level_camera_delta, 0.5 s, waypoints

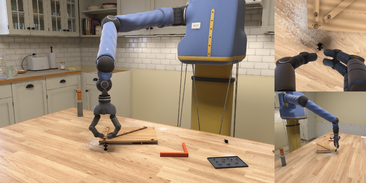R -157 454 1160, 2 99 -13, 100 -2 1, 16, tips 0 -20 159, 15 19 160, -15 18 160. Base. Camera 523, 0 19 98, 100 0 0

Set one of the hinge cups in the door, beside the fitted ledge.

R499482501500500500501t500500500i500500500m500500500
